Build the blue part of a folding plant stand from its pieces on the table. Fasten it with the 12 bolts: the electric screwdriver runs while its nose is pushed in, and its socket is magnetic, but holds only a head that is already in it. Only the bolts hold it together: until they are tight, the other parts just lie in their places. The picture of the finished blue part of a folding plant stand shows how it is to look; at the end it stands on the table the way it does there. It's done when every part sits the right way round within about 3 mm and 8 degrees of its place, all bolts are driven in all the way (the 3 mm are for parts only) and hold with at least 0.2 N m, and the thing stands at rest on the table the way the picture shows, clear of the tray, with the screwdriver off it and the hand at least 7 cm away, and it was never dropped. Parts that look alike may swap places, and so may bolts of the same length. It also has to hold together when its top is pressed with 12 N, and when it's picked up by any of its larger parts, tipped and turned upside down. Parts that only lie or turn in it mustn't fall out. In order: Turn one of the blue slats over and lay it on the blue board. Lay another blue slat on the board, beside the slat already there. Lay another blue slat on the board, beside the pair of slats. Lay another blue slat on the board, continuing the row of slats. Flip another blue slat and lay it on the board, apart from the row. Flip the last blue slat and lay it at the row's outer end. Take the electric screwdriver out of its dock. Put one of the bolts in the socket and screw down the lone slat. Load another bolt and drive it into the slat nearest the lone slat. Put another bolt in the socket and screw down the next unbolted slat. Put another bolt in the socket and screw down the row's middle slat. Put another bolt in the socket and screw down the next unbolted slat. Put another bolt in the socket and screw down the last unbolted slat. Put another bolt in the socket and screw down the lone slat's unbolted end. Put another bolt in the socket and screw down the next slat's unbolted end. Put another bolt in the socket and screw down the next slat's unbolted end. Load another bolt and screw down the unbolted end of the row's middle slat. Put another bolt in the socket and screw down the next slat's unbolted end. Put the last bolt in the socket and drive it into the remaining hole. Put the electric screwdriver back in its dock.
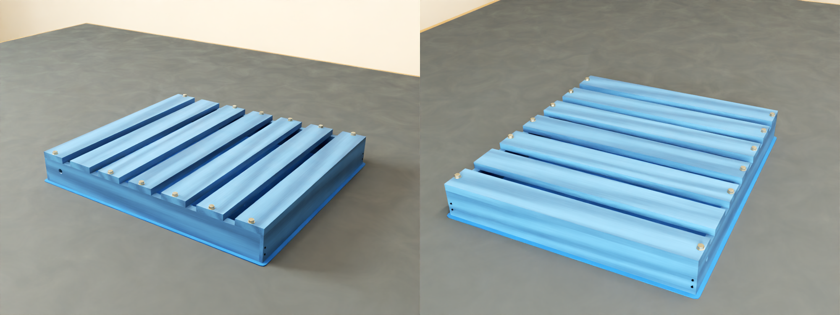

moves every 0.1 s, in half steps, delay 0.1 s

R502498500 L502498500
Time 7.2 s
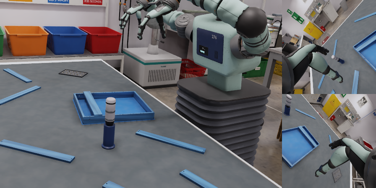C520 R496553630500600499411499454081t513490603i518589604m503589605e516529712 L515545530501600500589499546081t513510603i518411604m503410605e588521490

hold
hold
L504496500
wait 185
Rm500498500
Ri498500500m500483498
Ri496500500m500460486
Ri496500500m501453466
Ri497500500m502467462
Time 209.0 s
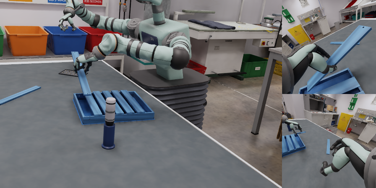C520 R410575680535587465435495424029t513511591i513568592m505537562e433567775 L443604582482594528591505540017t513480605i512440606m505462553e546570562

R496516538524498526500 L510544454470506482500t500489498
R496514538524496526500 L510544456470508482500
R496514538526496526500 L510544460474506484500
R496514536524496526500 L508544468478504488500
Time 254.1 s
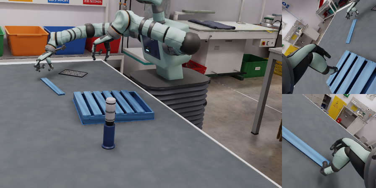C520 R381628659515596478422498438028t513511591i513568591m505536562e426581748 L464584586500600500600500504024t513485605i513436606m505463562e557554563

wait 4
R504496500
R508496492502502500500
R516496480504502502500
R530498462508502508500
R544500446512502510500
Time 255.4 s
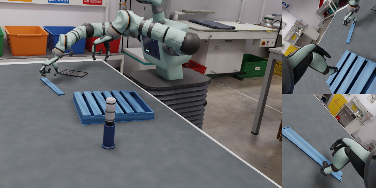C520 R396628638503600493419499441028t513511591i513568591m505536562e426578728 L464584585500600500600500504024t513485605i513436606m505463562e557554563

R534496458510502508500
R520498476506502506500
R512498490
R504496500
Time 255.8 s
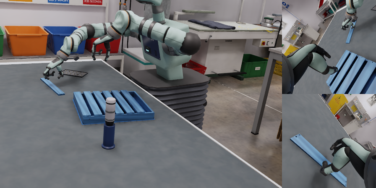C520 R401628632499600499418499443028t513511591i513568591m505536562e428578720 L464584585500600500600500504024t513485605i513436606m505463562e557554563

hold
hold
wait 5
R502502502
R502508502
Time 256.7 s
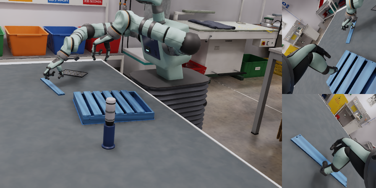C520 R401629632499600499418499442028t513511591i513568591m505536562e428578719 L464584585500600500600500504024t513485605i513436606m505463562e557554563

R502518504
R502528504
R502532504
R502534504
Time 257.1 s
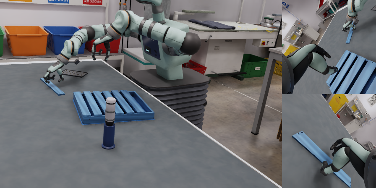C520 R401635632499600499418499442028t513511591i513568591m505536562e429581719 L464584585500600500600500504024t513485605i513436606m505463562e557554563

R502528504
R502518502
R502510502
hold
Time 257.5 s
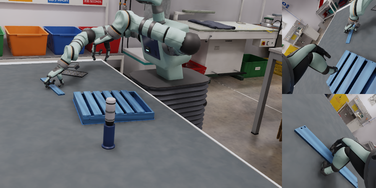C520 R401640632499600499418499442028t513511591i513568591m505536562e430584719 L464584585500600500600500504024t513485605i513436606m505463562e557554563

R502498504
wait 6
R500498502
hold
hold
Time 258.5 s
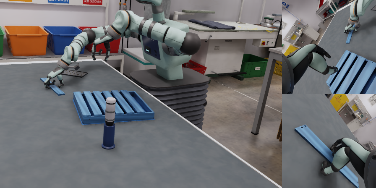C520 R401641632499600499418499442028t513511591i513568591m505536562e430584719 L464584585500600500600500504024t513485605i513436606m505463562e557554563

R502498502
hold
Rt501504500i500497500
Rt501509500i500491500
Rt502512500i501488500
Ri501489500
Rt501504500i500501500
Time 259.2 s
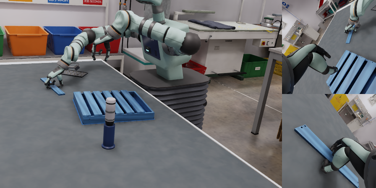C520 R401641632499600499418499442017t514519591i514560592m505536562e430584719 L464584585500600500600500504024t513485605i513436606m505463562e557554563

Rt499497499i500498499
Rt499499498i501495497m500500498
Rt499501498i501492497m500500497
Rt500504499i501495498
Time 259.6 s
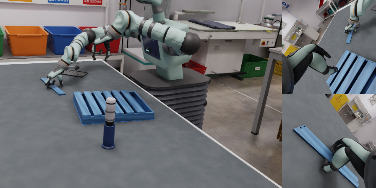C520 R401641632499600499418499442018t513517590i514558591m505536561e430585719 L464584585500600500600500504024t513485605i513436606m505463562e557554563

Rt501507499i501493499m500500497
hold
Ri501492498m500500497
hold
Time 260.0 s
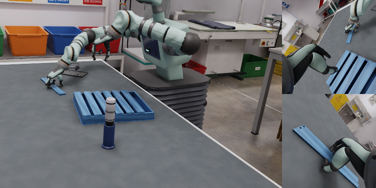C520 R401641632499600498418499442017t514518591i514558592m505536558e430584719 L464583585500600500600500504024t513485605i513436606m505463562e557554563

Rm500500497
hold
Rm500500498
Rm500501498
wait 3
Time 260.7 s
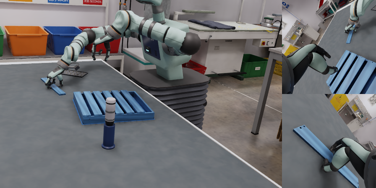C520 R401641632499600499418499442017t514518591i514558592m505537553e430584719 L464584585500600500600500504024t513485605i513436606m505463562e557554563

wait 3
R500492502 L498494504502500500500
R500484502 L494492506506498502500t500501500i500499500
R502472502 L488490508514494506500t500504500i500497500
R502462502 L484488510520492510500
R502452504e496472500 L480486512526490512500
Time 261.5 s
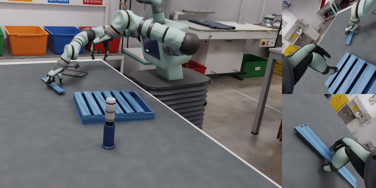C520 R401637632499600498418498442017t514518591i514558592m505537553e429582719 L461582587497600508600502507026t513487605i513434606m505463562e556555563

R502444502 L474484514530488512500i500499500
R500444502498500498500 L472482514530488512500
R500444502494498494500 L472484514530490514500
R502444502486498490500 L472484514532488514500
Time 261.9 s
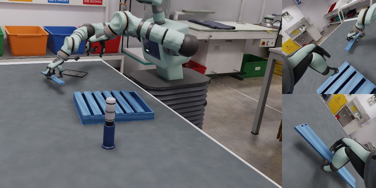C520 R401626632500600497418499442017t514518591i514558592m505537553e428575721 L455579590487595529598508517029t513489605i513433606m505463562e554557562

R502442502480498484500 L474484514532488514500
R500444502476498480500 L474484516530488514500
R502446502474498478500 L474484516530488514500
R502446502472498478500 L474486516532488514500e490512498
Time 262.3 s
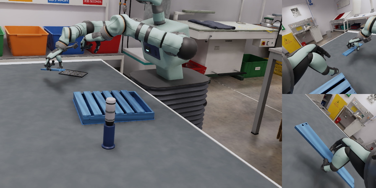C520 R401614631513597482419500441017t514518591i514558592m505537553e426573727 L448576593474583549595513529029t513489605i513433606m505463562e553560562

R500446502472498478500e496500524 L474486514532488514500
R500446500472498476500 L472484514532488514500
R502442500470498476500 L474482516530488514500
R504450502470498476500 L474488516530488514500
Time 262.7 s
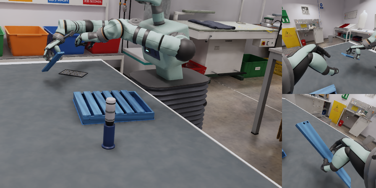C520 R402601630530587462420501440017t514518591i514558592m505537553e425573732 L441572596461566564590514541029t513489605i513433606m505463562e552562562

R502448502470498478500 L472488516532488514500
R500448500472498478500 L472488516532488514500
R502450500472496476500 L474486516530488514500
R504450498470496476500 L476486516530488512500
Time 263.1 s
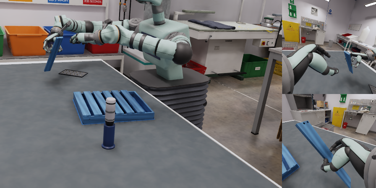C520 R402590629545570445422502438017t514518591i514558592m505537553e425576735 L434569599449544574585512552029t513489605i513433606m505463562e548566562

R504448498470498478500 L474488518532488512500
R504448498472498478500 L474488520532488514500
R504448498472498476500 L472488518532488514500
R504448498470498476500 L472486518530488514500
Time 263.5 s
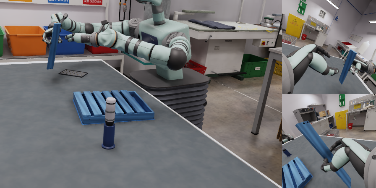C520 R403578628557548433423502436017t514518591i514558592m505537553e426580735 L428566603439521577579506561029t513489605i513433606m505463562e542577563

R504448498470498478500 L472488520526490512500
R504450498470498478500 L470490524520492508500
R506448498470498478500 L468492530512494506500
R506452498474498478500 L468494536506496504500
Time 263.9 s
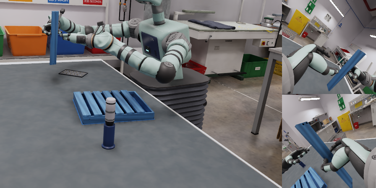C520 R404566627564521426425501434017t514518591i514558592m505537553e427585733 L421563607434503575575500566029t513489605i513433606m505463562e531591568

R504458498476498480500 L468496538
R504468498482498486500 L472496536
R504478500488500492500 L474498532
R506486500494500496500 L482496526
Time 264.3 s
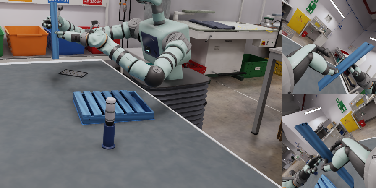C520 R404558626567501426426500433017t514518591i514558592m505537553e428587731 L413563614433501574574500567029t513489605i513433606m505463562e522595574

R504494500498500498500 L490498518
hold
L500496504
L502496502
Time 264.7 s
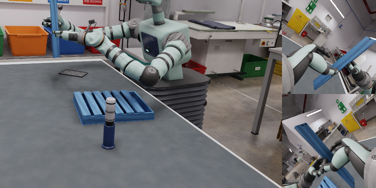C520 R405557626567499426426500433017t514518591i514558592m505537553e428588731 L411563617433501574574500567029t513489605i513433606m505463562e519596576

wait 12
L502496504
L498494506498500498500
L492494512496500496500
L486492522494500494500
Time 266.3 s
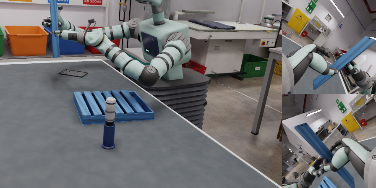C520 R405557626567499426426500433017t514518591i514558592m505537553e428588731 L410563618433503574574500567029t513489605i513433606m505463562e518595576

L484492526492500494500
L484494524492500494500
L486494520494500496500
L490496516
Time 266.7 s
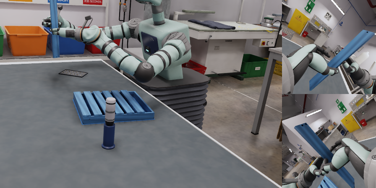C520 R404557626567499426426500433017t514518591i514558592m505537553e428588731 L406562623433509574574500567029t513489605i513433606m505463562e513592578

L494496512
L498498506
L500498504
hold
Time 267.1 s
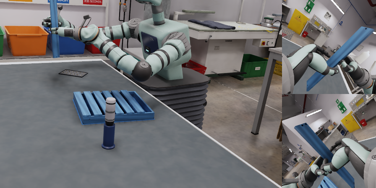C520 R404557626567499426426500433017t514518591i514558592m505537553e428588731 L404563625433510574574501567029t513489605i513433606m505463562e511592580

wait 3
Lt500496500i500504500
Lt500490500i500509500
Lt500488500i500512500
Lt500489500i500506500
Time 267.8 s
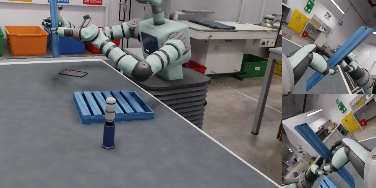C520 R404557626567499426426500433017t514518591i514558592m505537553e428588731 L404563625433510574574501567020t513484605i513439606m505463562e511592580

Lt500499499i500503499
Lt500495498i501507498
Lt501491497i502511497m500500497
Lt501490498
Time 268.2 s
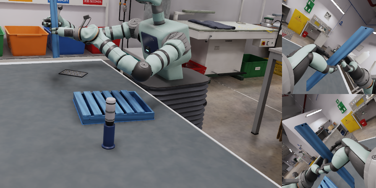C520 R405557626567499426426500433017t514518591i514558592m505537553e428588731 L404563625433510574574501567017t513482605i513441605m505463562e511592580

Li501510498
Lm500500497
hold
Lm500500497
hold
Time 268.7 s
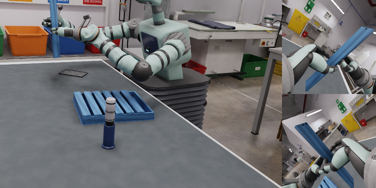C520 R404557626567499426426500433017t514518591i514558592m505537553e428588731 L404563625433510574574501567017t513481604i513441605m506463556e511592580

Rt499505498i501493498 Lm500500498
Rt500502499i501497499 Lm500500498
Rt500499500i500501500 Lm500500498
Lm500500498
Rt500498500i500501500 Lm500499498
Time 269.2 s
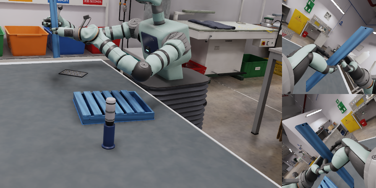C520 R404557626567499426426500433019t514517591i514560592m505537553e428588731 L404563625433510574574501567017t513481604i513441605m506463553e511592580

Rt500497500i500502500
Rt499495500i499505500
Rt499493499i499508499m500499504
Rt499496499i499506499m500499506
Rm500499506
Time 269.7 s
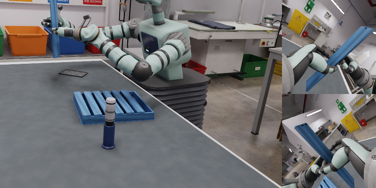C520 R404557626567499426426500433027t513511591i513566591m505537555e428588731 L404563625433510574574501567017t513481604i513441605m506462552e511592580

Ri500501500m500500505
Rm500500504
hold
hold
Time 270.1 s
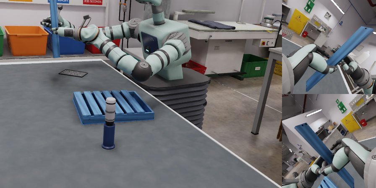C520 R404557626567499426426500433029t513511591i513568591m505536561e428588731 L404563625433510574574501567017t513481604i513441605m506462552e511592580

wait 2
R504494502 L504494500
R504482504e506490492 L504482502e500492508
R506468504500500502500e514478486 L506468502e500486518
R508458504e520466482 L508458504e504476526
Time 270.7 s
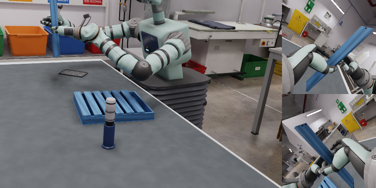C520 R404554626567499426426500433029t513511591i513568591m505536562e429585730 L404559625433510574574501567017t513481604i513441605m506462552e511590581

R508452502e526454480 L506450504e506466528
R506444502e530442478 L504444502498500500500e506454532
R504440502500500500500e532432476 L502440500e510444532
R502436502e536422474 L502438500e512434534
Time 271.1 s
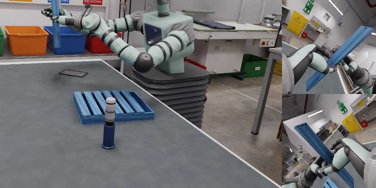C520 R406541626567500426426499433029t513511591i513568591m505536562e434573727 L405547625433510574574501567017t513481604i513441605m506462552e513581587

R502432500e542412472 L502432502e516426538
R502432500e546404470 L502432500e518420542
R502434502e552398470 L502432500e520418546
R504436502e556394470 L502436500e522418552
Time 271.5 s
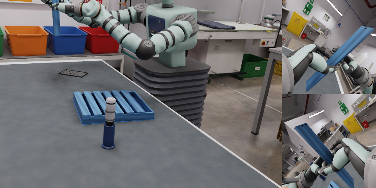C520 R405526626568500427427499432029t513511591i513568591m505536562e438556723 L405532625433510574574501567017t513481604i513441605m506462552e513566590

R504442502e558396470 L500442500e524420554
R504450504e558400470 L500448500e524424556
R504458504e556406470 L502456502e524434556
R504468504e552418474 L502468500502500500500e522446554
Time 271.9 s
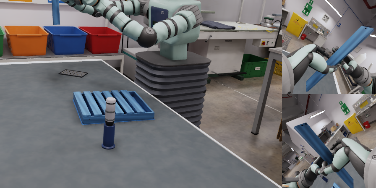C520 R404515626569500427427499431029t513511591i513568591m505536562e442541719 L404520625433510574574501567017t513481604i513441605m506462552e514554594

R506480504500506498500e546434478 L502478500e520456552
R506492504e540452482 L502490500500498500500e516470546
Re530466486 Le512482538
Re520478492 Le508488526
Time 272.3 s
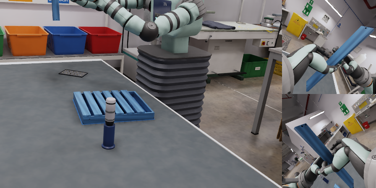C520 R404513626567499426426500433029t513511591i513568591m505536562e447534716 L404518625433510574574500567017t513481604i513441605m506462552e516550599

hold
hold
hold
hold
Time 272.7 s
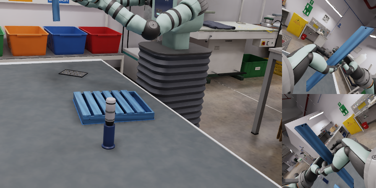C520 R404513626567499425425500433029t513511591i513568591m505536562e449533716 L404518625433510574574500567017t513481604i513441605m506462552e517550601

hold
R504494506 L508492500
R500494512 L514494494
R492494522 L520494486
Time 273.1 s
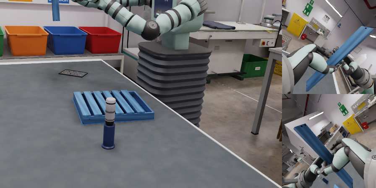C520 R403513626567499425425500433029t513511591i513568591m505536562e448533716 L405518624433510573574500567017t513481604i513441605m506462552e517550600

R482496530 L528494476500502500500
R478504538504500504500 L538502470496502498500
R484512546508498510500 L550514466492502494500
R496522552512498516500 L560526470486504492500
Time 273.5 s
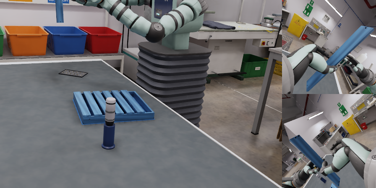C520 R398515634567504426426500433029t513511591i513568591m505536562e447531720 L413520617434514574574501567017t513481604i513441605m506462552e525552594

R508534554518498520500 L564542478480506490500
R514542554522496522500 L568554484478508486500
R516544552524496524500 L570560485476508484500
R516546552524496526500 L568564484474508484500
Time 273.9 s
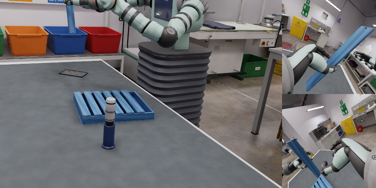C520 R400525646565527429427498432029t513511591i513568591m505536562e445540731 L428533613439532573577504563017t513481604i513441605m506462552e539554585

R516548552524494526500 L568564484474508484500
R516548550524494526500 L568562482476508484500
R518548550524496526500 L568562484476508484500
R518548550524496526500 L568562484474508484500
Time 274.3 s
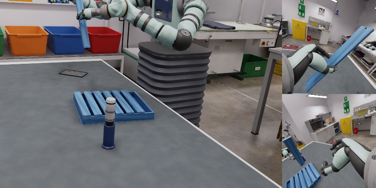C520 R403538657559551438429496429029t513511591i513568591m505536562e445546743 L442548609447552568581506559017t513481604i513441605m506462552e554554579

R518548550524496526500 L568562484474508484500
R518548550524496526500 L568562484474508484500
R516548550526494526500 L568562484474508484500
R514548550524494526500 L568564484474508484500
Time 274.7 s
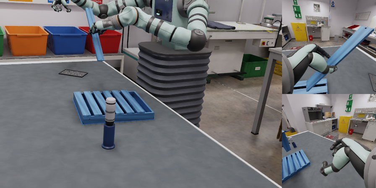C520 R406550668548573451432495427029t513511591i513568591m505536562e446551754 L458564605458570558585507553017t513481604i513441605m506462552e568553576

R514548550524496526500 L568564484476508484500
R516548550524496526500 L568564484476508484500
R516548550524496524500 L568562486474508484500
R518550548524496524500 L568562486474506484500
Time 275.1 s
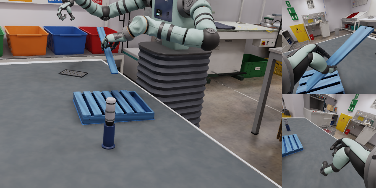C520 R408562680532589467435495424029t513511591i513568591m505536562e450554764 L473579601470584545588507546017t513481604i513441605m506462552e580550575

R518550546524496526500 L568564484476506484500
R518550546524496526500 L566564484476506484500
R518550548524496524500 L564562486474508484500
R518546548524496524500 L566562486474508484500
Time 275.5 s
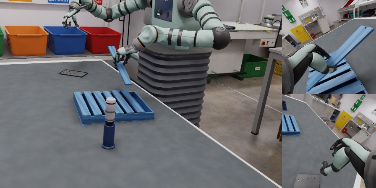C520 R411575691514598485438497422029t513511591i513568591m505536562e454558774 L488595597482594529591505541017t513481604i513441605m506462552e590548576

R516542542522498522500 L566564488476506484500
R512534532516498516500 L566562488476506486500
R508522522510498510500 L566562486474506486500
R506510512506498506500 L562562488476506486500
